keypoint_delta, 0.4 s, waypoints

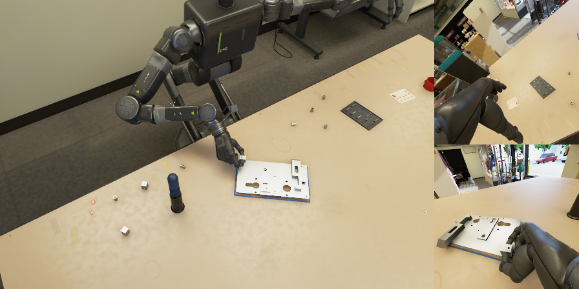R 98 1031 781, 67 74 -9, -12 -1 -99, 6, tips 17 32 107, 18 60 109, 6 45 63, -11 43 56, -22 42 51. L 622 689 1244, 0 100 0, -54 0 84, 96, tips 15 12 123, 21 -106 124, 4 -106 125, -13 -107 122, -28 -104 102. Base. Camera 1057, 0 77 64, 100 0 0

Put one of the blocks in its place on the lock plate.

R499507502502498490502498501t500506497i502490495m500499501r500500500l501500500 L500500500500500500500500500 B500500500
